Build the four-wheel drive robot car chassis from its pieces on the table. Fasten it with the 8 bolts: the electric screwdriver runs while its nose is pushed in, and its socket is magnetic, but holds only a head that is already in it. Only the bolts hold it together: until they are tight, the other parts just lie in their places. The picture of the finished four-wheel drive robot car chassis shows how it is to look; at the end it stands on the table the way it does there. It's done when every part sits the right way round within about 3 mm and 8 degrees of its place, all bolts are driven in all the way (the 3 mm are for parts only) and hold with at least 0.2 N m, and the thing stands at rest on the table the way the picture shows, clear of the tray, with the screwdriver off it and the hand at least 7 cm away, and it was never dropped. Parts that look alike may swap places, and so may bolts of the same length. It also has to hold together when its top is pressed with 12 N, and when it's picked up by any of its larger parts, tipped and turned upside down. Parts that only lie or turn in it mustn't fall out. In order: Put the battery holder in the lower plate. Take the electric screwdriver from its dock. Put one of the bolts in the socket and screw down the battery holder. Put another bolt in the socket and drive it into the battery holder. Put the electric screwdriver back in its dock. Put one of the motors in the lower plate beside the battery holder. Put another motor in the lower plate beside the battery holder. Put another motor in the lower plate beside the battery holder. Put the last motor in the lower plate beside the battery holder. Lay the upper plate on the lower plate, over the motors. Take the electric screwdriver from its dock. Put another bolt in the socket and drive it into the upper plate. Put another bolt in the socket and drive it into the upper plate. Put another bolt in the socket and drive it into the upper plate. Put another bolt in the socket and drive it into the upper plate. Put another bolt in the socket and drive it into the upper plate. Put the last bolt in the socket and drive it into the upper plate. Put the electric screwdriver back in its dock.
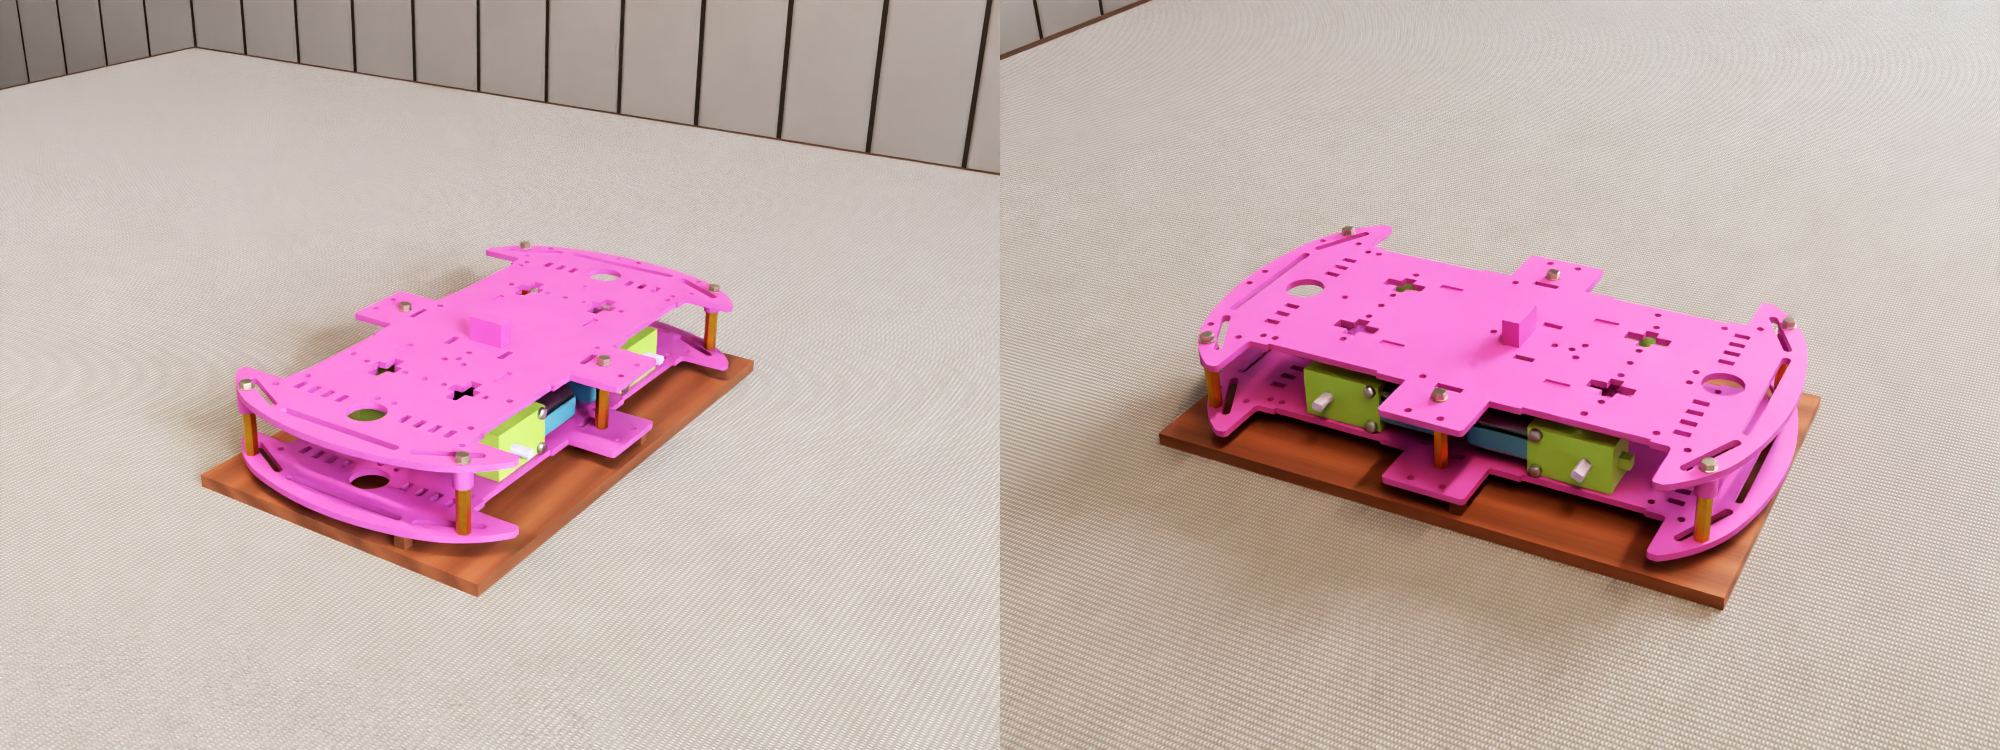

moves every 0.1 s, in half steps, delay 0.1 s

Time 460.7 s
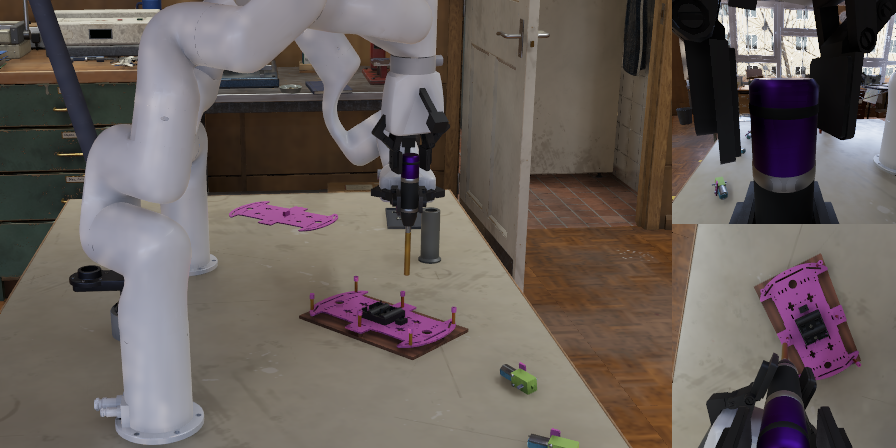C517 R535592671500600503408501462046e460531593 L535613669498502400400499502031e462535734

R498462499 L513488547500496500500
R500474500 L516482566498494499500
R500488500 L522476582499494498500
R500496500 L524474591500494500500
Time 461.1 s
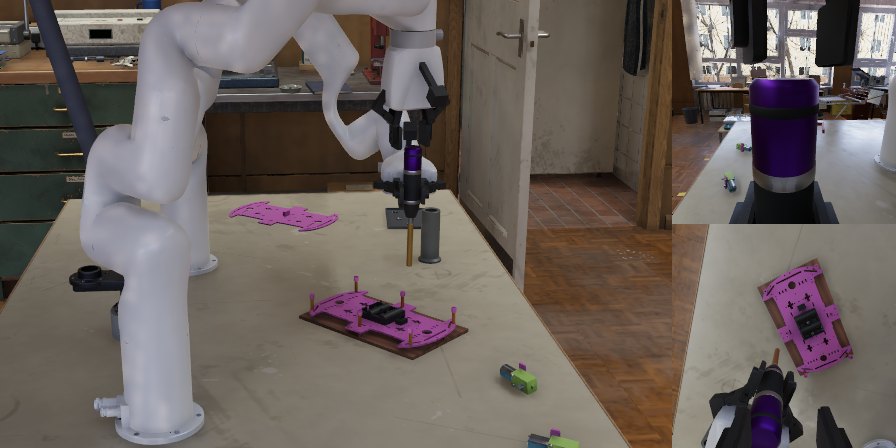C517 R535584671500600503408501462045e460531594 L538609683502501400400499498031e461534738

L522478591500494500500
L521482592498494499500
L521480594498492499500
L518474589498494499500e508506517
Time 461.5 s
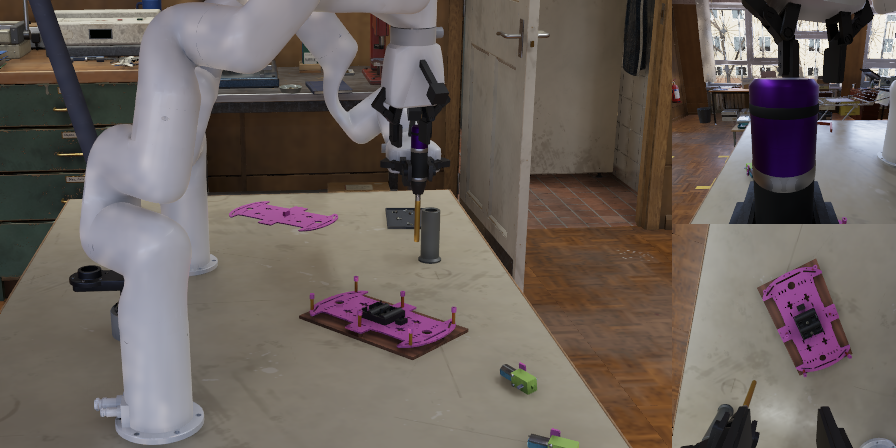C517 R535584671500600502408500462045e461531594 L542605701507501400400499493031e461534743

L518472589498494499500
L520476590498494499500
L522476589498492499500
L523474587498494499500
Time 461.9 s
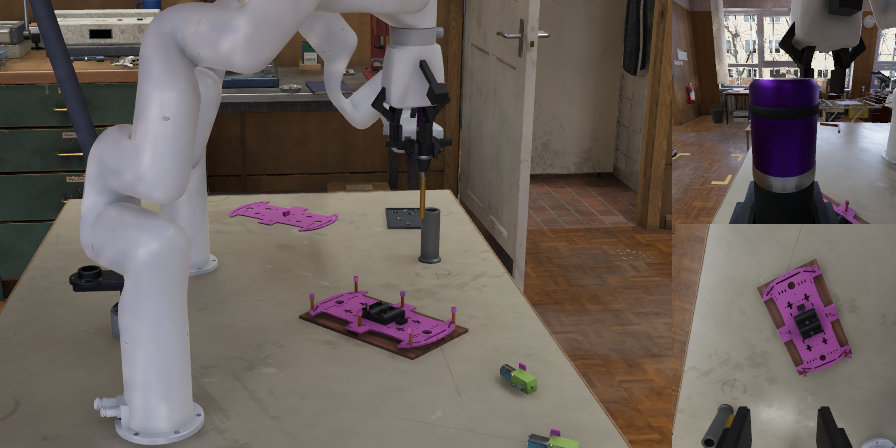C517 R535584671500600502408500462045e461531594 L546599721512500401401500488031e464536747

L524476591498492499500
L523478587498492499500
L517498571
L511528546500498500500
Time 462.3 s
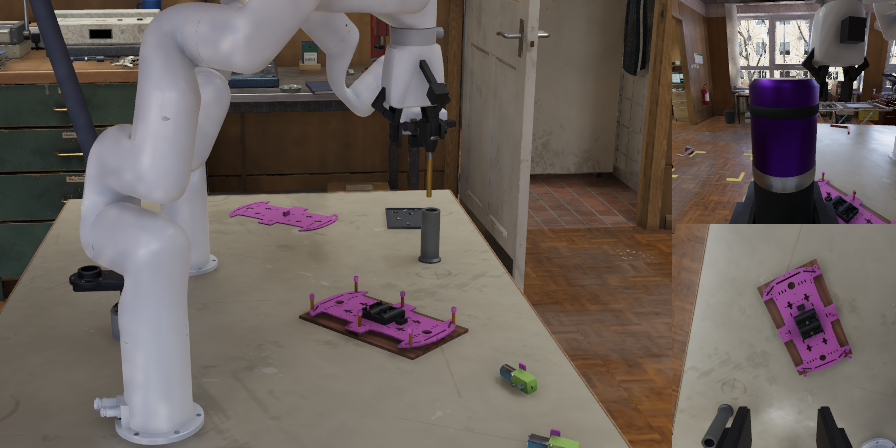C517 R535584671500600502408501462045e460531594 L551595741518500402402500482031e468540754

L505542520
L502528507
L500514500
hold
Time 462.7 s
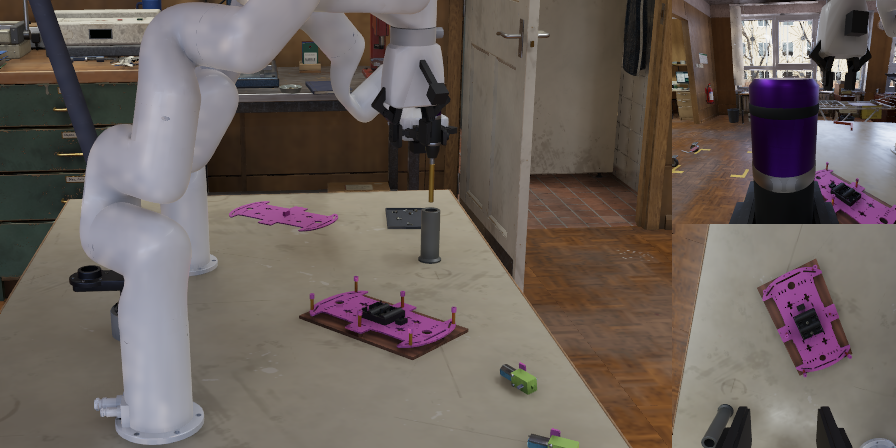C517 R535584671500600502408500462046e461531594 L552602745518499402402500482031e471543756

hold
hold
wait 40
L500500500
L499508498
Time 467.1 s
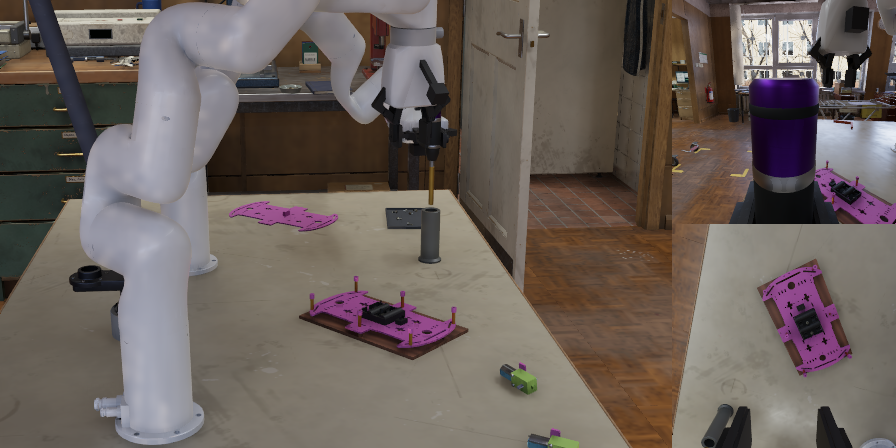C517 R535584671499600502408500462045e461531594 L552602745518500402402500482031e471543756

L498520493501498498500
L500540494
L501556498e527524501
L500566500
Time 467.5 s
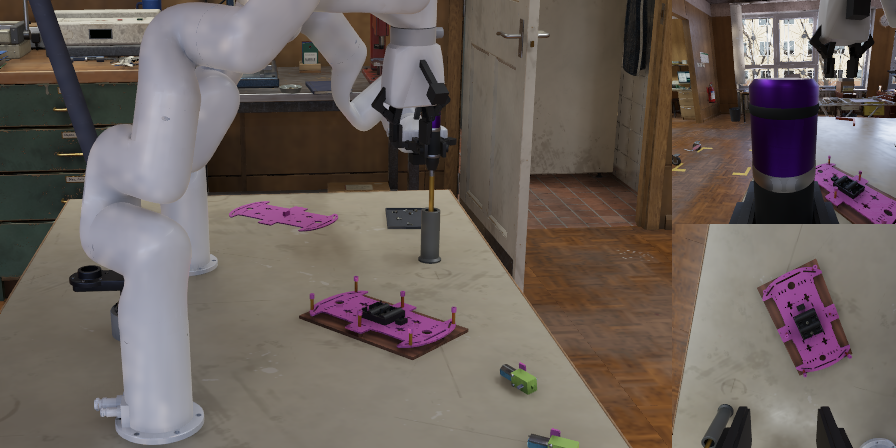C517 R535584671499600502408500462045e461531594 L552611744519500402402500481031e475546756

L498564499
L498554499
L500542500
L501526498
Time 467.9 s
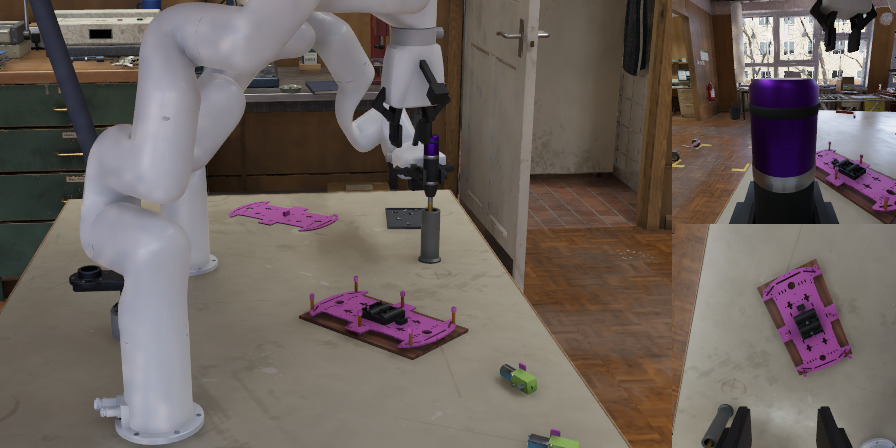C517 R535584671500600502408500462045e461531594 L552623744519499402402500481031e480552758

L498520499
L499516502
L502516501
L500516500
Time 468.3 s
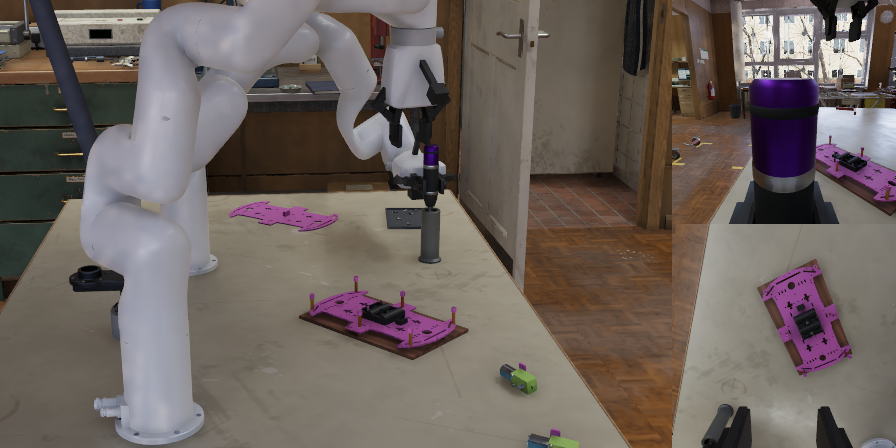C517 R535584671500600502408500462045e461531594 L552627744519500402402500481031e481554759

L500516500
L501512502
L500510500
L500506500
